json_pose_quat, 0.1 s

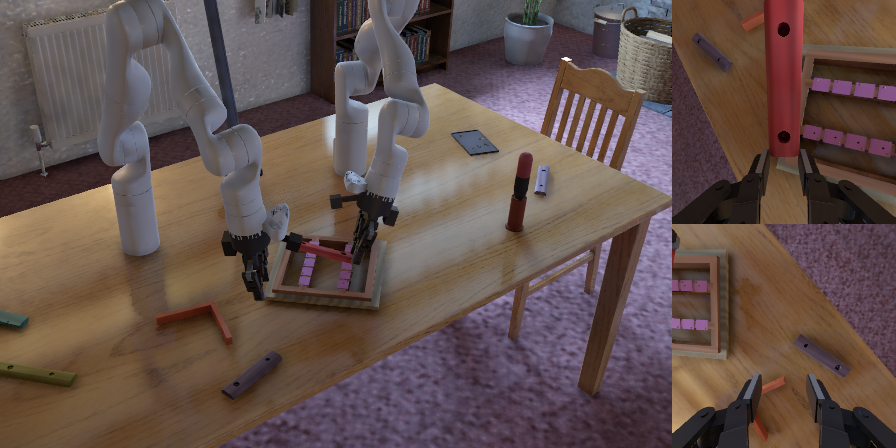R 564 -290 183, 0 15 -99, 75 -65 -10, 48. L 545 -31 137, 1 -36 -93, -83 52 -21, 31. Camera 1622 -916 1126, -66 51 -55, 60 80 2
{"right": {"position": [0.564, -0.290, 0.183], "rotation": [0.067, -0.909, -0.411, -0.031], "gripper": 0.048}, "left": {"position": [0.545, -0.031, 0.137], "rotation": [0.083, 0.459, -0.869, 0.165], "gripper": 0.031}}

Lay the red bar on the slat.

{"right": {"position": [0.562, -0.313, 0.164], "rotation": [0.005, -0.923, -0.386, -0.002]}, "left": {"position": [0.530, -0.019, 0.106], "rotation": [0.024, 0.415, -0.907, 0.063], "gripper": 0.000}}
